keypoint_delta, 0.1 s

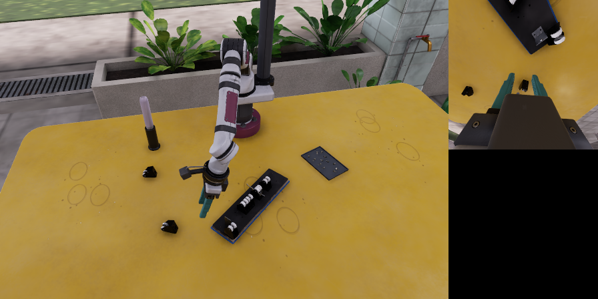R -81 771 585, -28 96 1, 10 4 -99, 38. Camera 860, -2 68 73, 100 2 0

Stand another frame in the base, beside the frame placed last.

R455502482494496506477493505
